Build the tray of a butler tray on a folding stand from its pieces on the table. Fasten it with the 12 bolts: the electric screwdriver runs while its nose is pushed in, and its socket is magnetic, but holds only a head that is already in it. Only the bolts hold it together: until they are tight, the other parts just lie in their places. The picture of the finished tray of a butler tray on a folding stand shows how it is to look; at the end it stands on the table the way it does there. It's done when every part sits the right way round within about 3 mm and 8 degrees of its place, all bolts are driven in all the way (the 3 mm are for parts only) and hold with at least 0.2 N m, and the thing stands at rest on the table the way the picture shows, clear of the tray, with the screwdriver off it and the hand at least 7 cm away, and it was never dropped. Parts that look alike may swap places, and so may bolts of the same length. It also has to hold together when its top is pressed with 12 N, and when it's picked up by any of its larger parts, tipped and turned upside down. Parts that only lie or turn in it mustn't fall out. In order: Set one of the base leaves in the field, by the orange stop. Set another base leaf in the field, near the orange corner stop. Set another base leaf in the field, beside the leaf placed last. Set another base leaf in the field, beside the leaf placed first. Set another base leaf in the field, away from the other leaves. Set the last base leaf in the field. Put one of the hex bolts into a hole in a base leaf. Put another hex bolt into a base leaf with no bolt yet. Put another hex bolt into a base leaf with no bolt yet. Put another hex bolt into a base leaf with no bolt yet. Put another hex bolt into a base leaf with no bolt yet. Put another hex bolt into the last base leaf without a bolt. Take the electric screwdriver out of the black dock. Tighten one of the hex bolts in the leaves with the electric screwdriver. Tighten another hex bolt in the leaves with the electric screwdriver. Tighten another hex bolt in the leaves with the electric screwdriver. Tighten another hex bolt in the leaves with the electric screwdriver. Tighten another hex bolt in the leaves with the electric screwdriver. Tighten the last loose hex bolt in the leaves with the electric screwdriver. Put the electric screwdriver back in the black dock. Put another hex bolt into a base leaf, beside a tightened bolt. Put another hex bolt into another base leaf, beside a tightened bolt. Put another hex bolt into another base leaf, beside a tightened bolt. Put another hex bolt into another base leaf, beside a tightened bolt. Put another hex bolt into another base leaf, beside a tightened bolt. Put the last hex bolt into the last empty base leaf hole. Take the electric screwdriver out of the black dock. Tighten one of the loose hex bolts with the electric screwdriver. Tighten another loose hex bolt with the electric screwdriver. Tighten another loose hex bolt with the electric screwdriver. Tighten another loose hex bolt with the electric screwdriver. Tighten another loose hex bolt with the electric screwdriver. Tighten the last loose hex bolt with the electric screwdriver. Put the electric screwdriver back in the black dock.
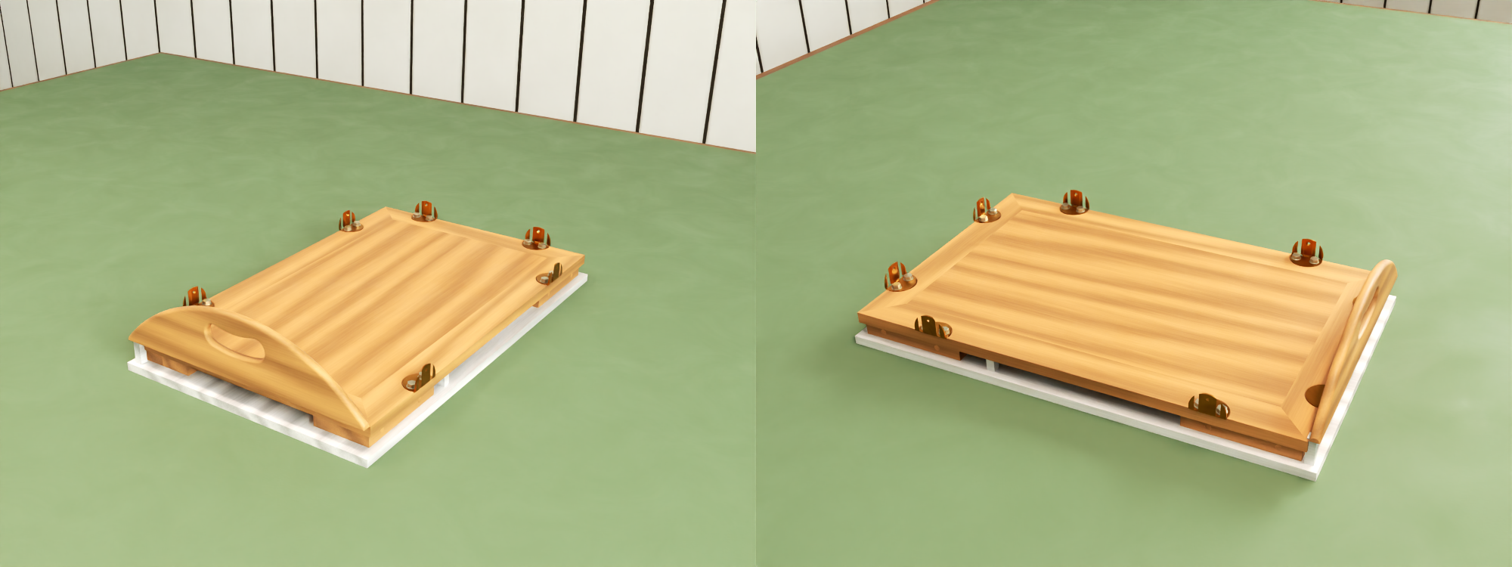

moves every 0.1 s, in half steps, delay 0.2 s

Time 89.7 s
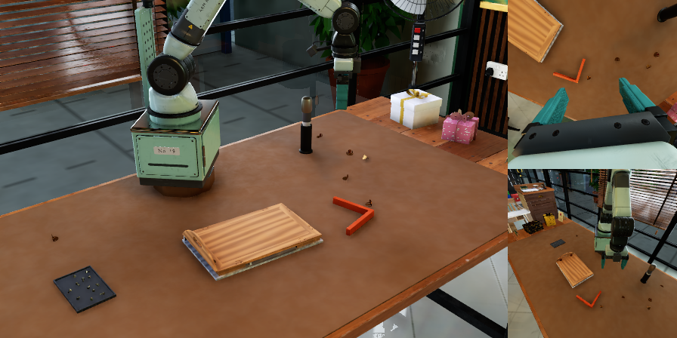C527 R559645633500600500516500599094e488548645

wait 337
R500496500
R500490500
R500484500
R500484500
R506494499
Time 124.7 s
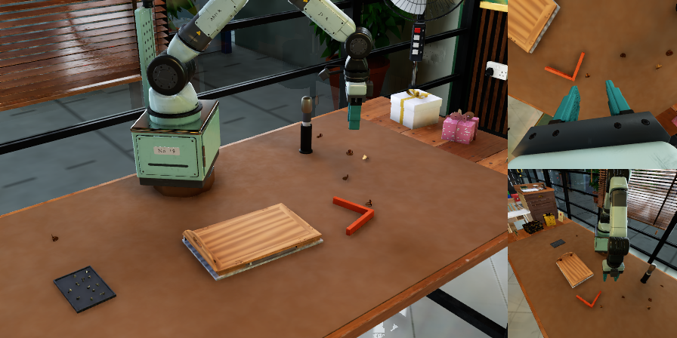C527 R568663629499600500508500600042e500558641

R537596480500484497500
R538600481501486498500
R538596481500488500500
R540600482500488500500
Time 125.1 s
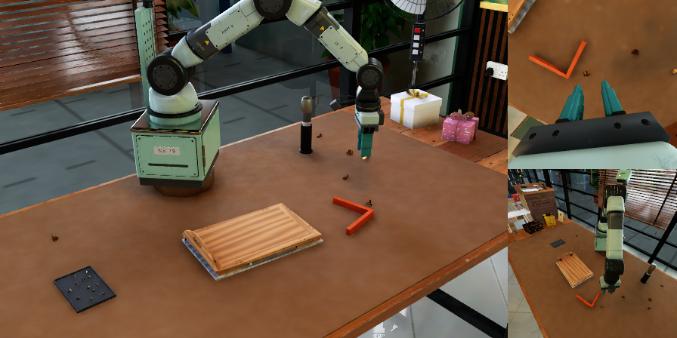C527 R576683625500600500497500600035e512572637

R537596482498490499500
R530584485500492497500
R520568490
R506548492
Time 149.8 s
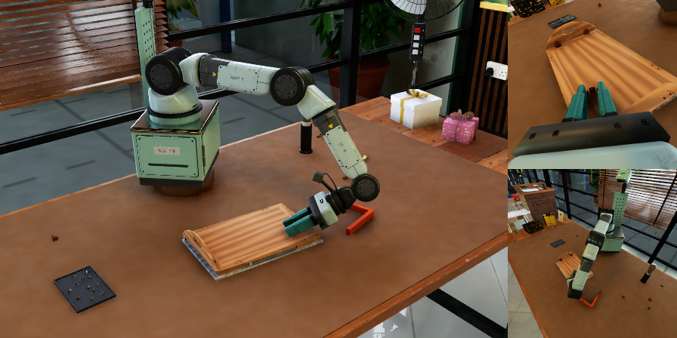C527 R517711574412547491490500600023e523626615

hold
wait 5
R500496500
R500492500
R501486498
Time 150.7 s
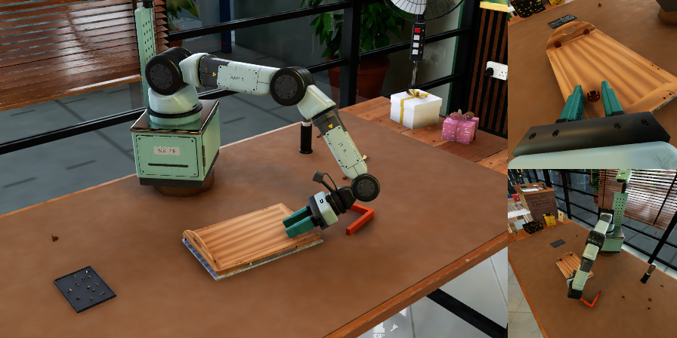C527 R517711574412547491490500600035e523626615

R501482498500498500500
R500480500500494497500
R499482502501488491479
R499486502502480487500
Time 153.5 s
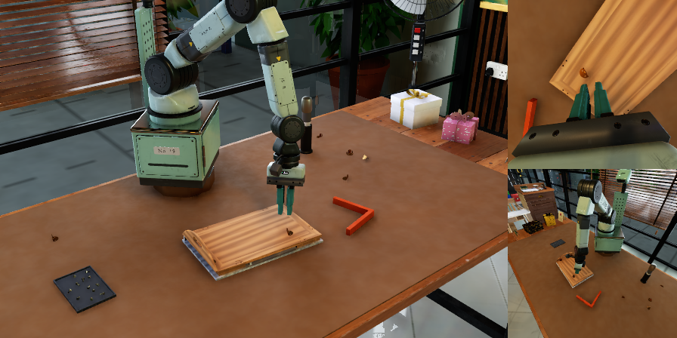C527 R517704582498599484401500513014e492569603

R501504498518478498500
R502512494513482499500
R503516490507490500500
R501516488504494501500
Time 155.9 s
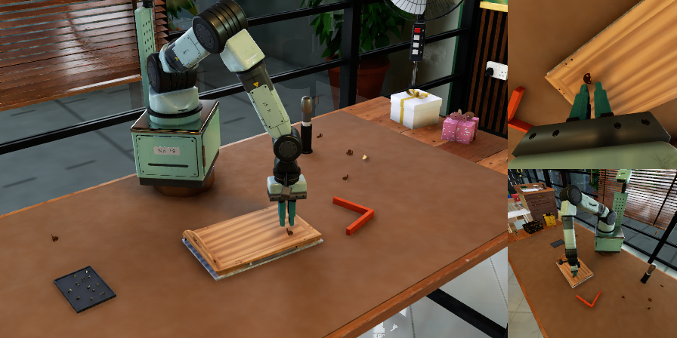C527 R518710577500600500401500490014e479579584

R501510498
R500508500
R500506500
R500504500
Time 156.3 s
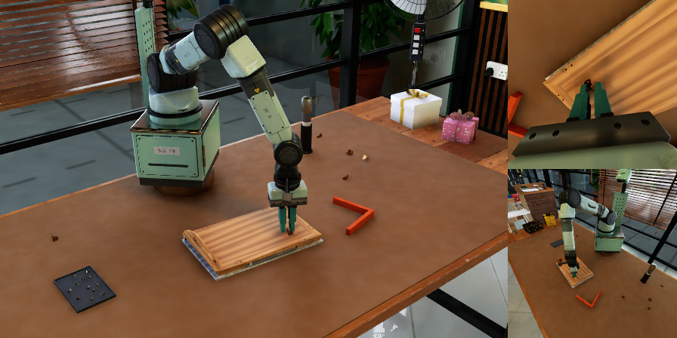C527 R518713576500600500401500489014e480582583

R500504500
hold
hold
R500500500500500500487
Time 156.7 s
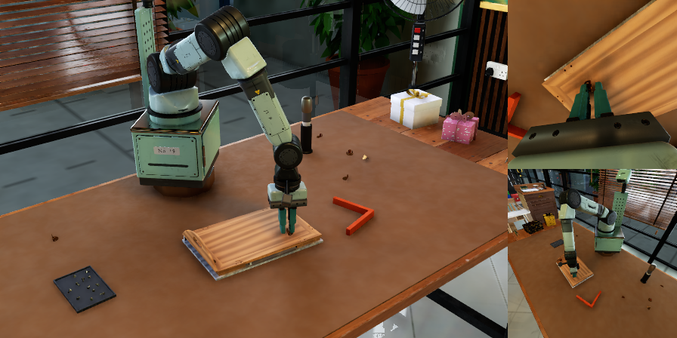C527 R518714576500600500401500489014e481583583

hold
hold
hold
hold
hold
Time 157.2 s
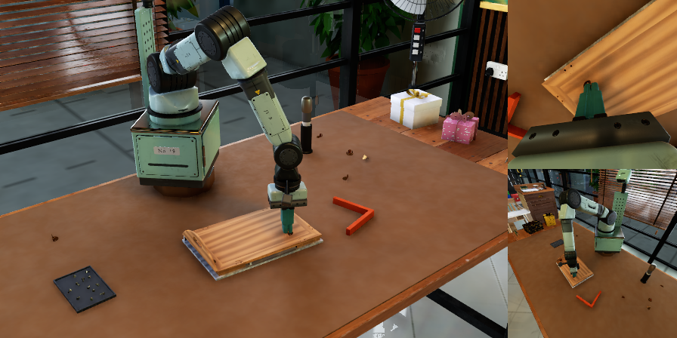C527 R518714576500600500401500489001e481583583

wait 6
R500500500
R500496500
R500490500
R500484500500502500500
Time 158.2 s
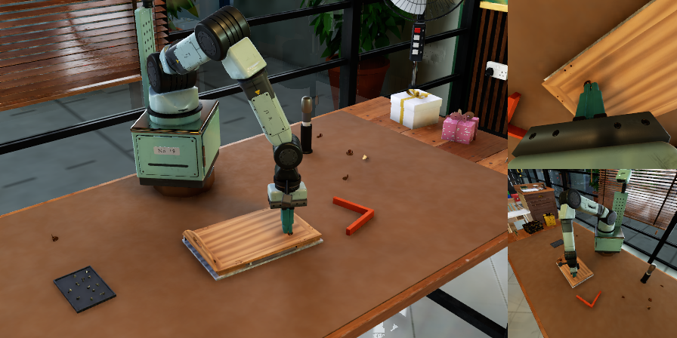C527 R518714576500600500401500489000e480583583

R501480498500504500500
R504480498500512500500
R508484499500520500500
R513490499500528500500
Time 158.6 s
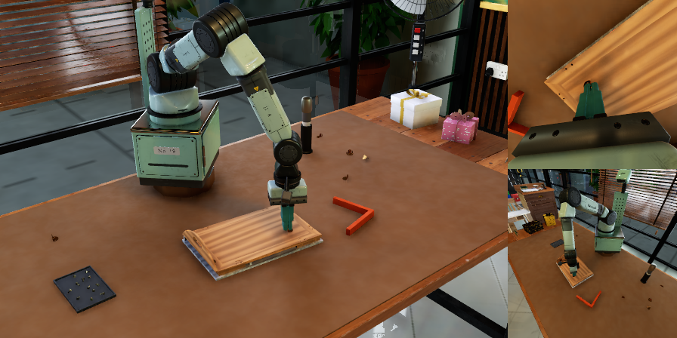C527 R518710576500600500400500491000e479580584

R514494498500534500500
R514496498500536500500
R516498499500538500500
R516498499500538500500
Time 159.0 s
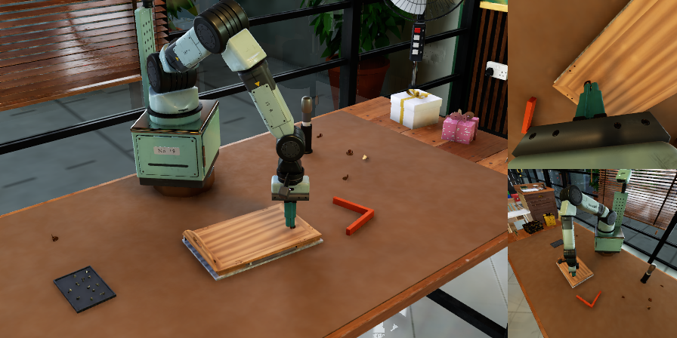C527 R520708575500600500400500509000e480579585

R512498497500538500500
R511496498500538500500
R511496498500538500500
R511498498500538500500
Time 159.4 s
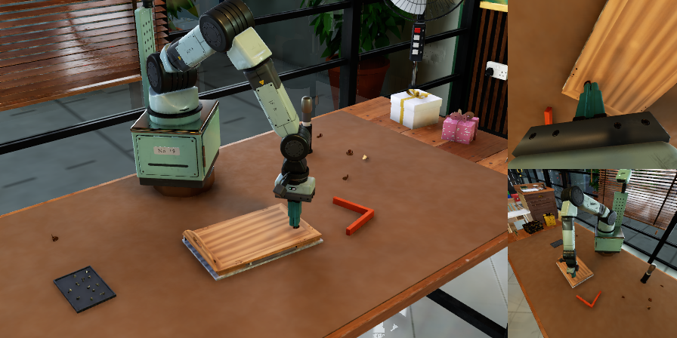C527 R523708575500600500407500536000e483579587

R510498497500540500500
R508498499500540500500
R508498499500538500500
R508500499500538500500
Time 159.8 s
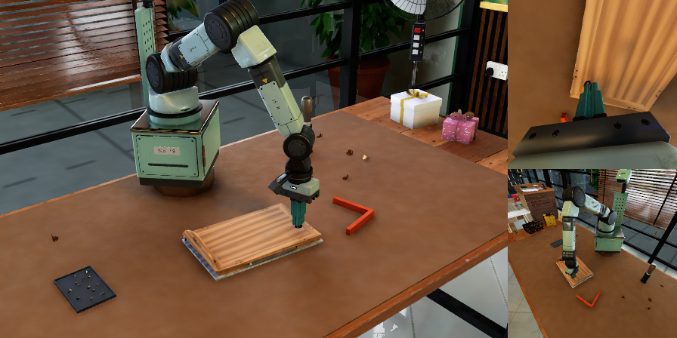C527 R525707575500600500421500561000e486578589

R510500497500540500500
R511498498500538500500
R508498499500538500500
R507498500500538500500
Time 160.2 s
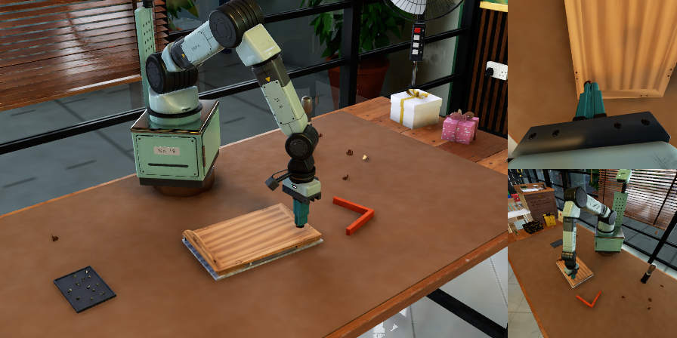C527 R528707574500600500444500583000e490578592

R507498500500538500500
R510498500500538500500
R511498498500540500500
R510498497500538500500
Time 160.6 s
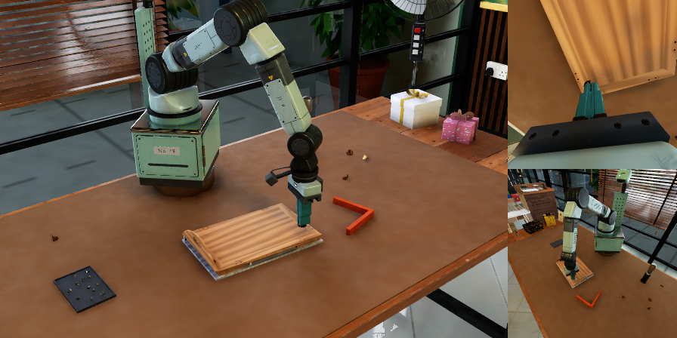C527 R529707574500600500466500594000e491578594

R508498499500538500500
R507500497500538500500
R508498499500538500500
R508498499500538500500
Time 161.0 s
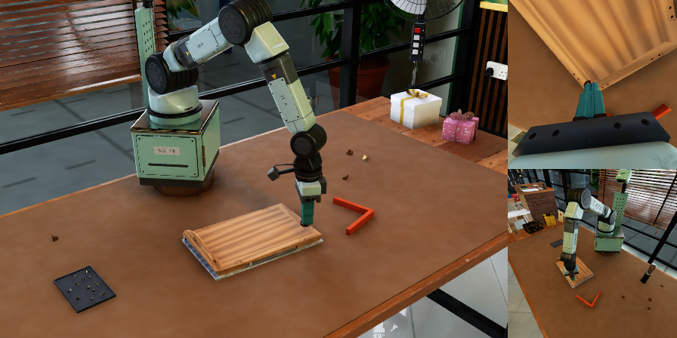C527 R531706574500600500494500600000e494578596

R510496497500538500500
R511498498500538500500
R510498500500538500500
R512498501500540500500
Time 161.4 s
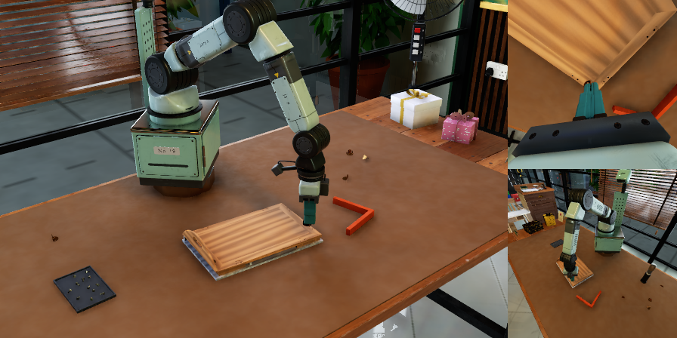C527 R533706573500600500522500598000e497578599

R510498497500538500500
R511498498500538500500
R510498497500538500500
R514498498500540500500
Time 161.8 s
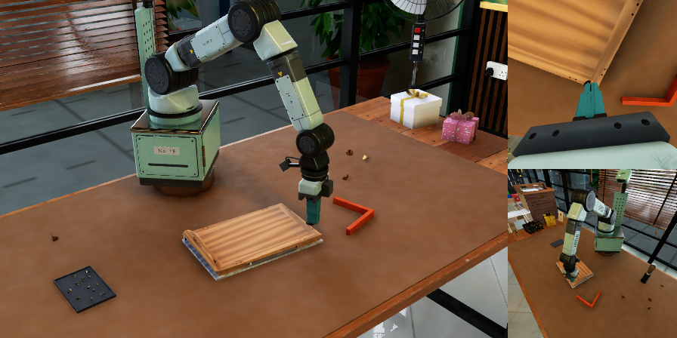C527 R535705573500600500548500588000e499579601

R514498498500538500500
R516498499500538500500
R516498499500536500500
R516498499500532500500
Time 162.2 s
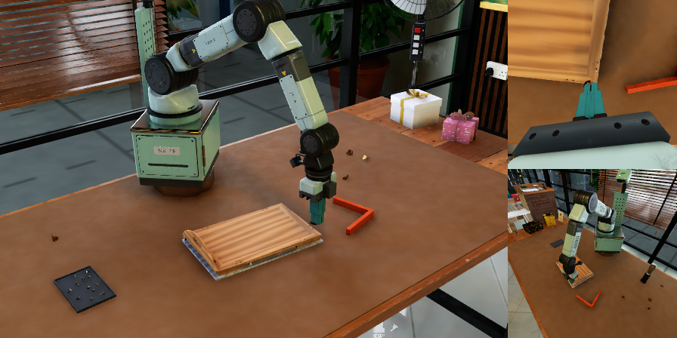C527 R538705573500600500571500571000e502580604

R510502503500524500500
R500510510500516500500
R493514513500508500500
R492514511
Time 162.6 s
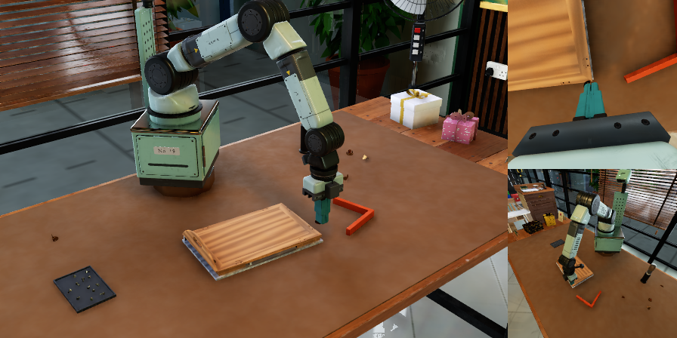C527 R540705573500600500585500553000e505581607

R496510509
R498504506500500500500
hold
hold
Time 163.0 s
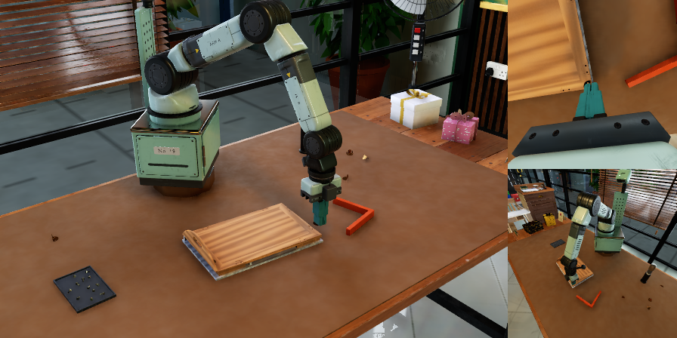C527 R539708575500600500587500550000e506582607

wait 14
R500502500
R498504506
R495508514500502500500
R492510521
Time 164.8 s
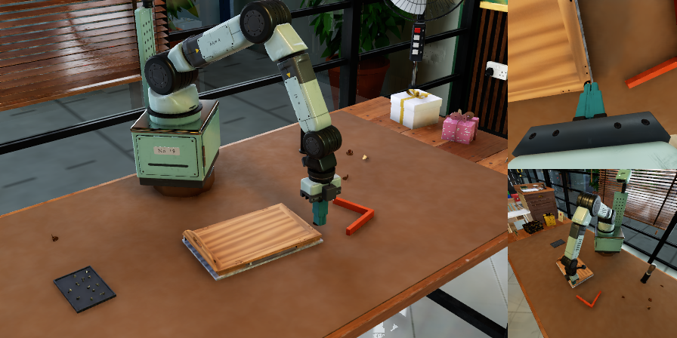C527 R539708575500600500587500550000e506582607

R490514525
R495514521
R497514515
R499512509
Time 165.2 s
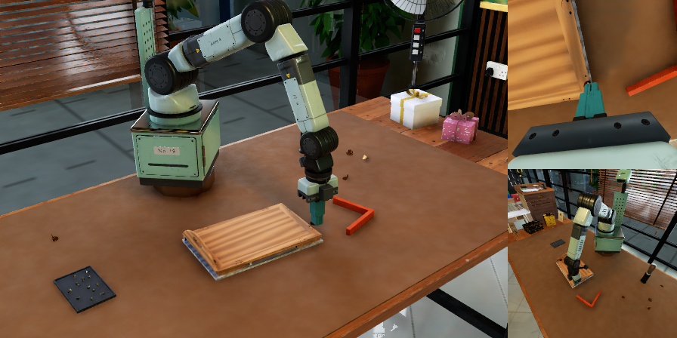C527 R537710580500600500587500549000e507581608

R499510504
R500508500
R500506500
R500504500
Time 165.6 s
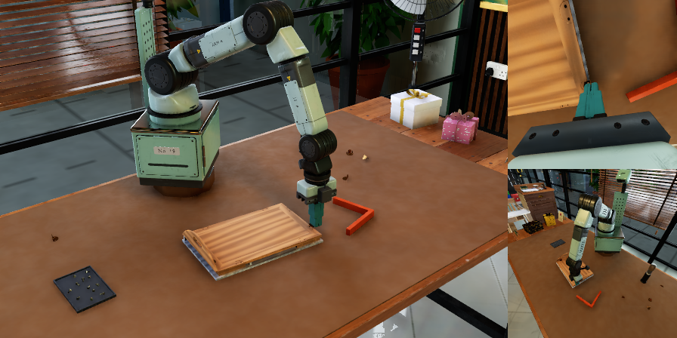C527 R537712581500600500587500549000e508583609

R500502500
hold
hold
hold
hold
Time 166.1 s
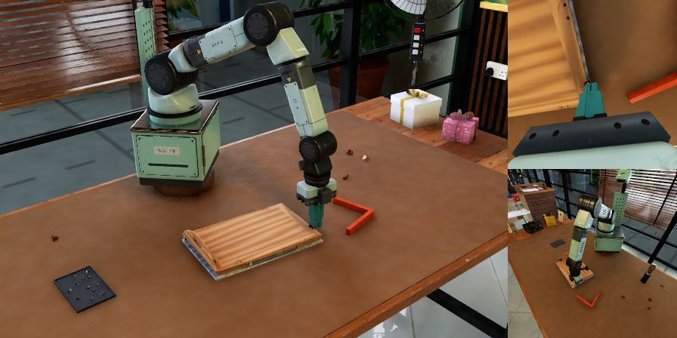C527 R537713581500600500587500549000e508583608

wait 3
R500502500
hold
hold
R500502500
R500504500
R500504500
R500504500
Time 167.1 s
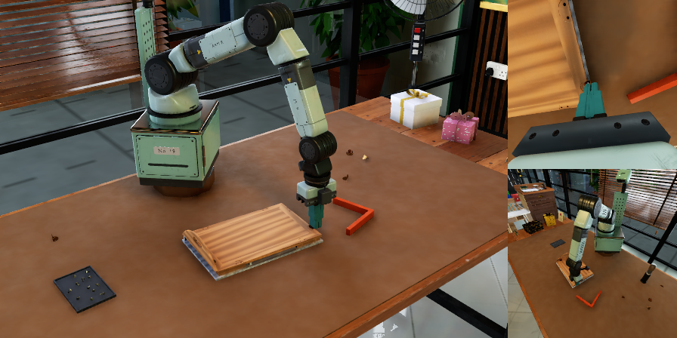C527 R537714581500600500587500549000e508584608

hold
R498504499
R497502498
hold
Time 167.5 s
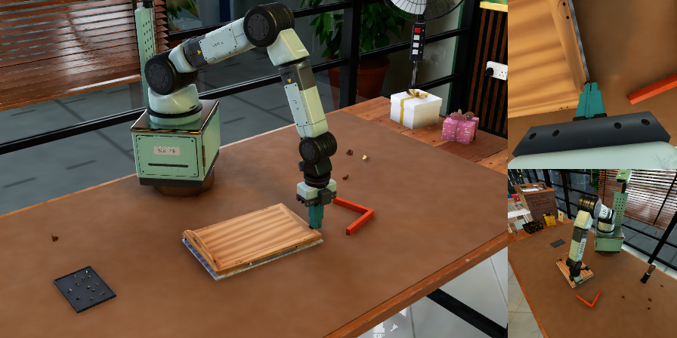C527 R537714581500600500587500549000e508584608

R497504498
R497504498
R495502497
hold
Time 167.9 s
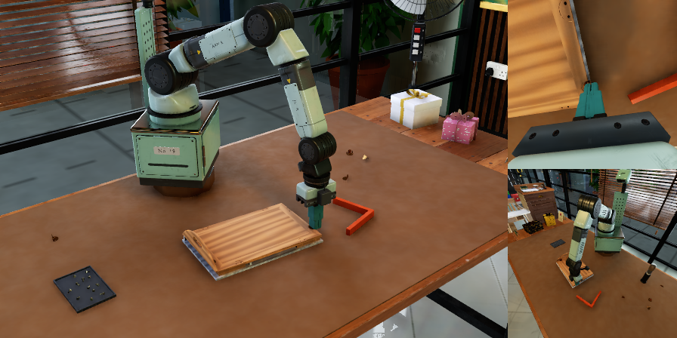C527 R537714581500600500587500549000e508584608

R497504498
hold
hold
hold
hold
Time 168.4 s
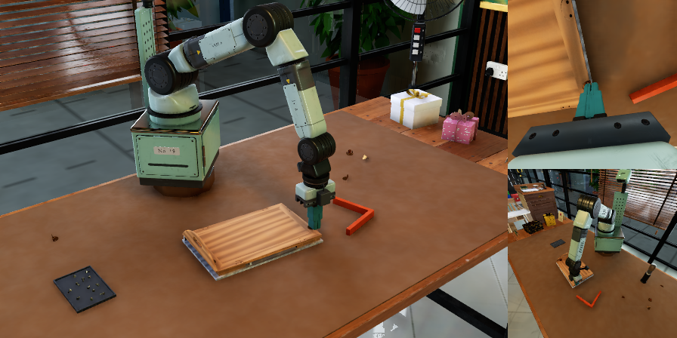C527 R536714580500600500587500549000e508584607

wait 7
R498504499500502500514
R498504499500502500507
R498504499500500500500
R500500500
hold
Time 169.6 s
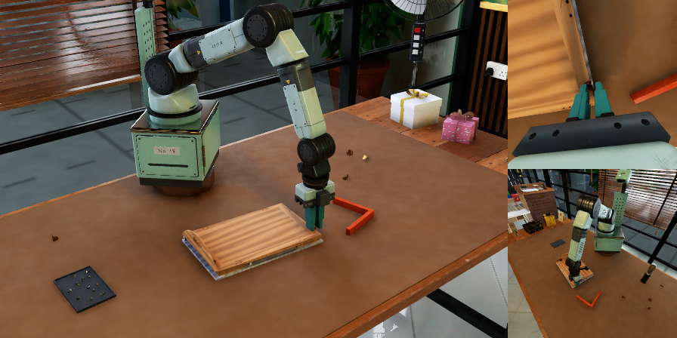C527 R536715580500600500588500548007e508584607

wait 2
R502498501
hold
R500498500
hold
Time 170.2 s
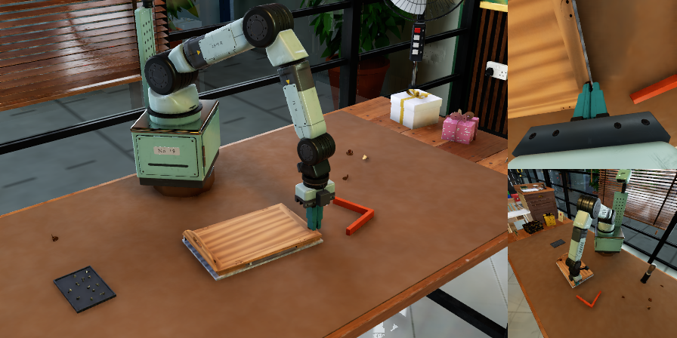C527 R536714580500600500587500549005e508584607

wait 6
R498500499
hold
hold
R497500500
hold
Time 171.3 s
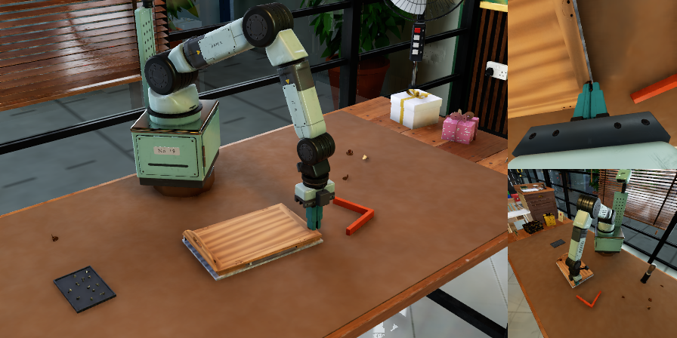C527 R536714580500600500587500549005e507584607

hold
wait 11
R501498498
R503498500
R502496501
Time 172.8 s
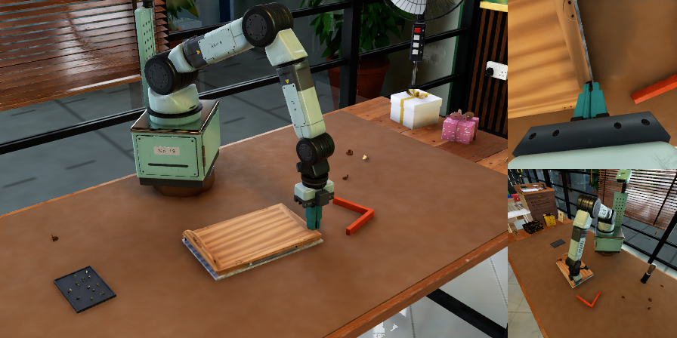C527 R536714580500600500587500548005e507584607

R502494501
R502490501
R501486498
R501482498
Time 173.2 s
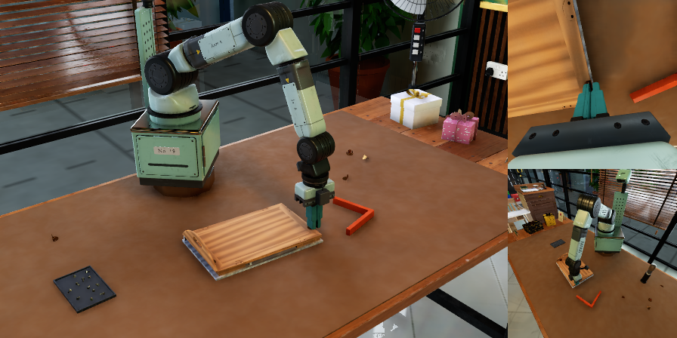C527 R536713580500600500587500548005e507583607

R504480491
R509480484
R512484479
R512488479
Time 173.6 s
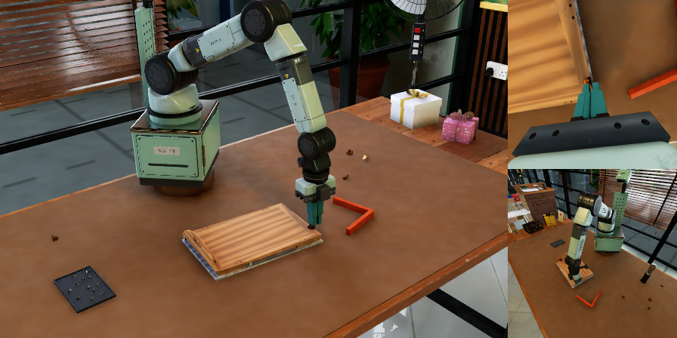C527 R537709579500600500587500549005e506581608

R509492484
R504494491
hold
hold
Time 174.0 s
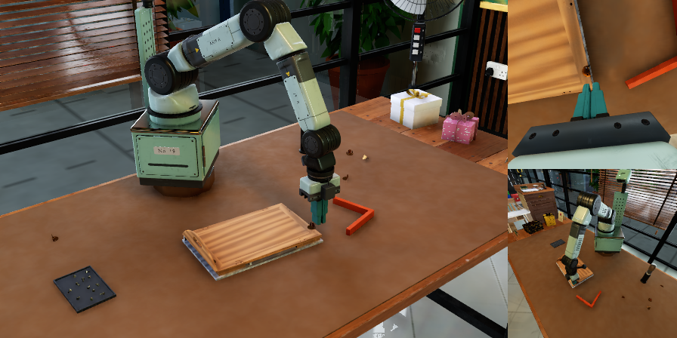C527 R539707576500600500587500548005e506581607

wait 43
R501498498
R501494498
R500486500
R499482502
R505478511
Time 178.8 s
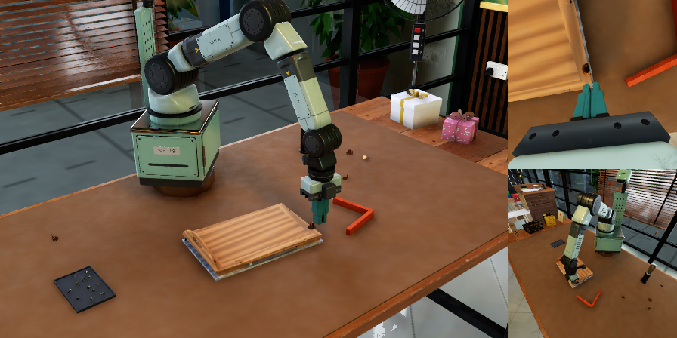C527 R539706575500600500587500548005e505581608

R513478524500498500500
R524486549498494499500
R534496573498492499529
R543504595497486498500
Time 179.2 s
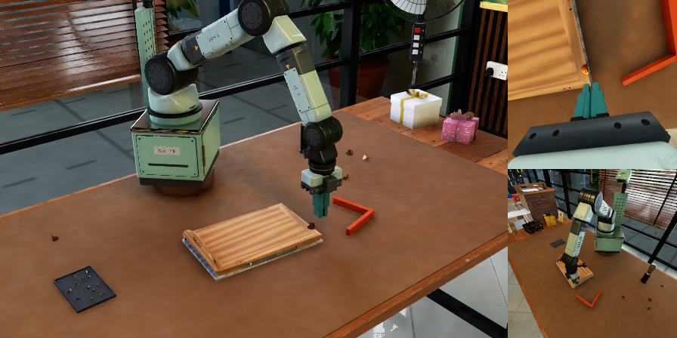C527 R541702578500600500587500549005e506577612

R545508599495482497500
R544510600495476497500
R542508599493472495500
R541508593493470495500
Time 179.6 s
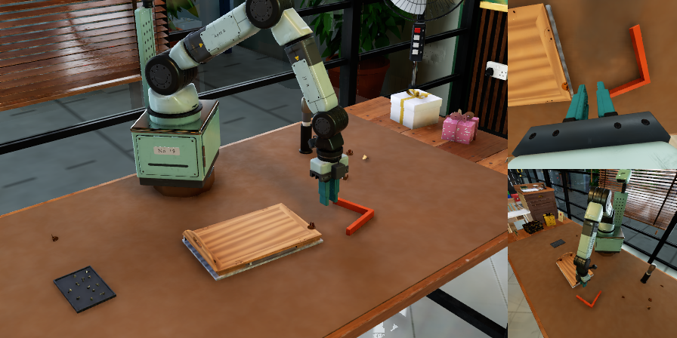C527 R549702598503600497581499559034e511575625

R544508597493468493500
R542506596493466493500
R542504596494464491500
R543504595494462491500
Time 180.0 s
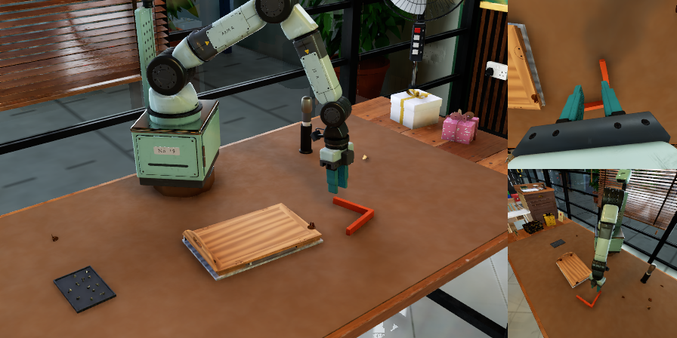C527 R557704615507600494568500573034e515576636

R543506592494462491500
R543504587495464489500
R544504590495464489500
R543504592497464490500
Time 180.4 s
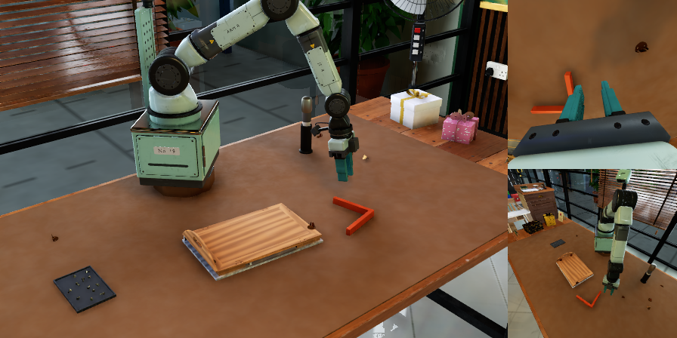C527 R567705638516598492543500590034e518577652

R544506597498464489500
R545506596498466489500
R543504595500468490500
R544506597500470490500
